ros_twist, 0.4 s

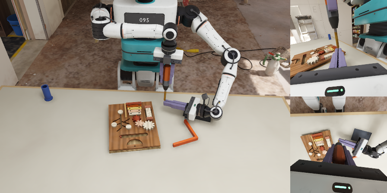R 381 122 226, 0 -1 -100, 17 99 -1, 33. L 384 131 80, -34 -94 -8, -94 34 0, 2. Base. Camera 1364 76 975, -75 -4 -66, -6 100 0

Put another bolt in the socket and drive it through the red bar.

right_twist: {linear: {x: 0.002, y: 0.001, z: -0.009}, angular: {x: 0.00, y: 0.00, z: 0.00}}
right_gripper: {position: 0.023}
left_twist: {linear: {x: -0.001, y: -0.001, z: -0.001}, angular: {x: -0.02, y: -0.01, z: 0.00}}
left_gripper: {position: 0.005}
cmd_vel: {linear: {x: 0.000, y: 0.000}, angular: {z: 0.000}}
